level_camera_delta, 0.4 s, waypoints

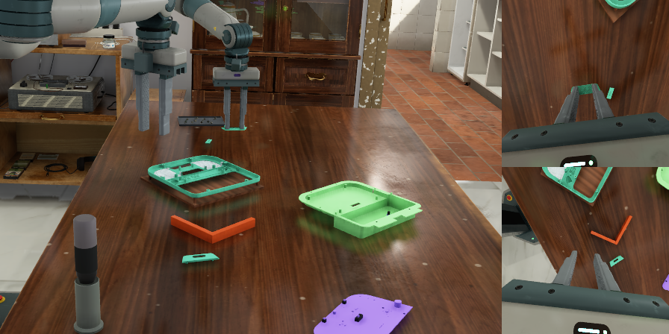R -183 423 1428, 0 100 1, 88 0 -48, 40. L -23 583 2025, 0 100 0, -99 1 -16, 31. Base. Camera 654, 1 33 94, 100 -4 0

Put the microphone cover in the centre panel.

R500500500 L450495407500476500504 B500500500
